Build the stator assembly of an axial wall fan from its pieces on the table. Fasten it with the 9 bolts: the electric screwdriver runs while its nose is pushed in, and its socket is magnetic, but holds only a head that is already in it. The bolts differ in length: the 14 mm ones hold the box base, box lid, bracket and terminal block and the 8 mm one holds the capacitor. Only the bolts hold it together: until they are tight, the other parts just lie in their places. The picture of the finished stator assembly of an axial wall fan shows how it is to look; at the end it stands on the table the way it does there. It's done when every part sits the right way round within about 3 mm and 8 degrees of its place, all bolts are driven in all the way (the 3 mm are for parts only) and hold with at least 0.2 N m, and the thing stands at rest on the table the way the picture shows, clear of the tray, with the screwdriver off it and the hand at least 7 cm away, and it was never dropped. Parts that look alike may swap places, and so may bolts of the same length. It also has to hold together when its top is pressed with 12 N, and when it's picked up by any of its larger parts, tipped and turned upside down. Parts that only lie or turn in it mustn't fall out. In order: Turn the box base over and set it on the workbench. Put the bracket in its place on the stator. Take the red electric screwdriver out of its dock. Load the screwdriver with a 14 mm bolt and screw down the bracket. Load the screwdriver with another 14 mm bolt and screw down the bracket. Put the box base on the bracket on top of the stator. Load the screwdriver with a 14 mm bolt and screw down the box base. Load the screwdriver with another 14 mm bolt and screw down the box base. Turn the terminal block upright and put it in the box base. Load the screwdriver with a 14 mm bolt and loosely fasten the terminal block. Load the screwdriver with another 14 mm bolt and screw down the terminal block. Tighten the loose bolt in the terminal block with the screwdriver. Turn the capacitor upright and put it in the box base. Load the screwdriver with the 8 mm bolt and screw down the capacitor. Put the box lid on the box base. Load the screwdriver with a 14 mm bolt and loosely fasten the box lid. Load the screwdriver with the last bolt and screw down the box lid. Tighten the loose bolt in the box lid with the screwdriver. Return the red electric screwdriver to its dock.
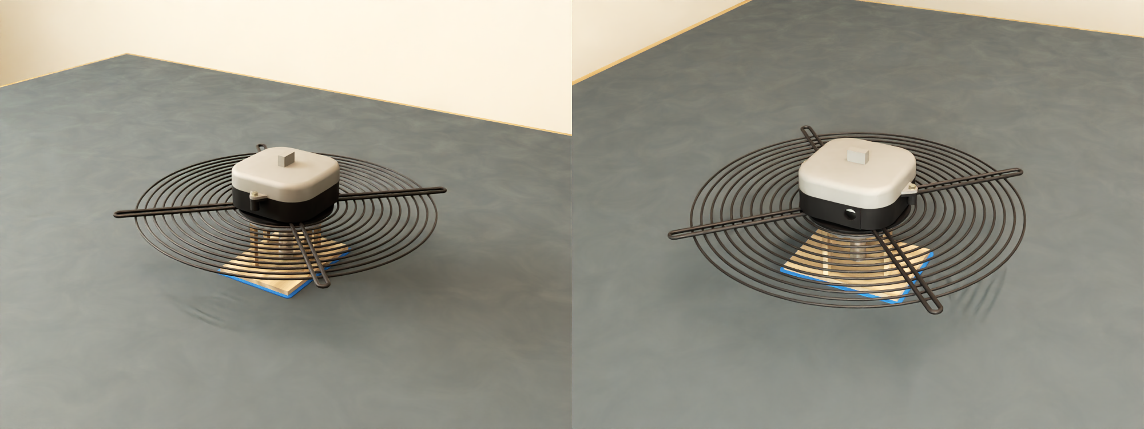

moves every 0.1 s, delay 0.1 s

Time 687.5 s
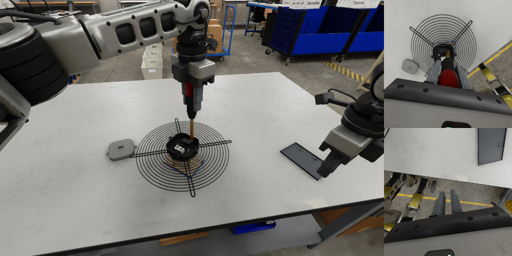C539 R576577305501600500587500550014e626533255 L501562348500600501562500421035e444517304 E500540

L500506500
hold
hold
hold
hold
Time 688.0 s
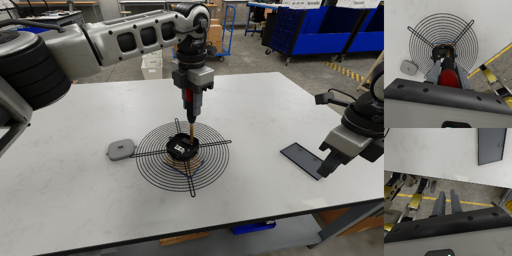C539 R576577305501600500587500550014e626533255 L500565348500600500562500422035e444519304 E500540

hold
hold
hold
hold
hold
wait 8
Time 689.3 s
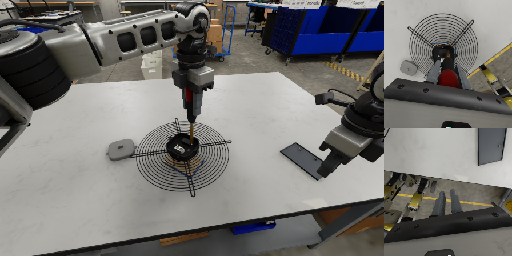C539 R576577305501600500587500550014e626533255 L500565348501600500562500422035e444519304 E500540

hold
hold
hold
hold
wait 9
L500501500
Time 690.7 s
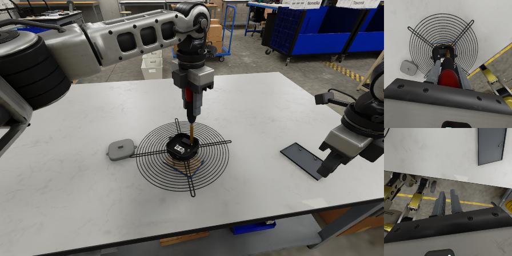C539 R576577305501600500587500550014e626533255 L500565348500600500562500422035e444519304 E500540

L501502500
L500502500
L500501500
L500502499
hold
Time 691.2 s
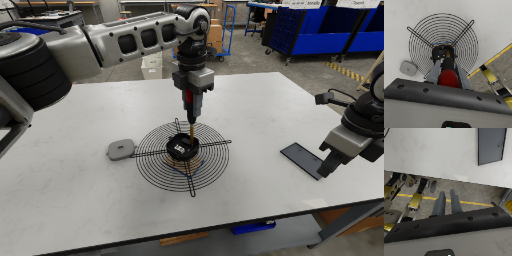C539 R576577305501600500587500550014e626533255 L501566348501600500562500422035e444519304 E500540

hold
hold
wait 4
L500501500
L500503500
L500504500
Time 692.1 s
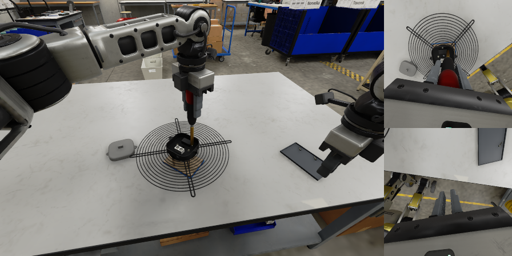C539 R576577305501600500587500550014e626533255 L501567348501600500562500422035e444520304 E500540

L500503500
L500503500
R500500500 L500504500
L500505500
hold
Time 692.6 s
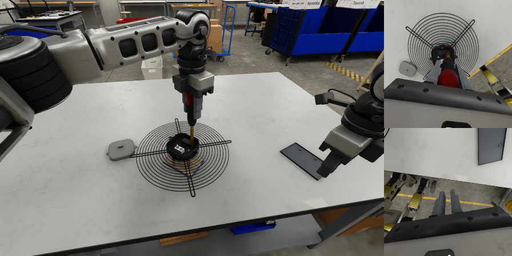C539 R576577305501600500587500550014e626533255 L501568348501600501562500422035e444520304 E500540

hold
L500504500
hold
L500505500
hold
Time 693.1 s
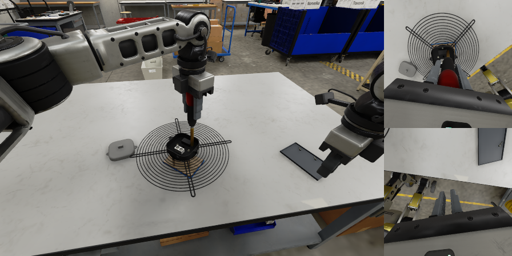C539 R576577305501600500587500550014e626533255 L501568348500600501562500422035e444521304 E500540

hold
hold
hold
hold
hold
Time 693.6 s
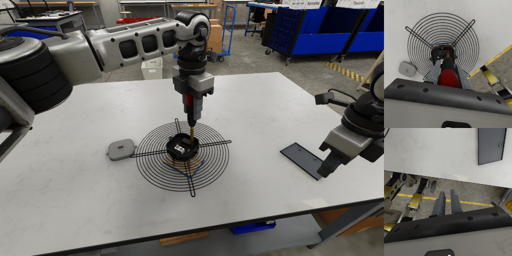C539 R576577305501600500587500550014e626533255 L501569348500600501562500422035e444521304 E500540

hold
L500505500
hold
L500504500
hold
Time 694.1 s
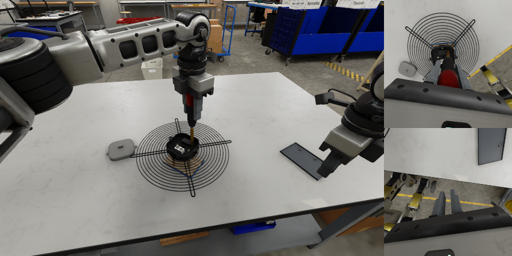C539 R576577305501600500587500550014e626533255 L501569348500600501562500422035e443521304 E500540

hold
hold
hold
hold
hold
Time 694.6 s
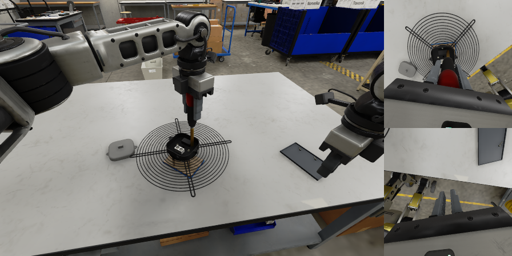C539 R576577305501600500587500550014e626533255 L501569348500600501562500422035e443521304 E500540

L500504500
hold
hold
hold
hold
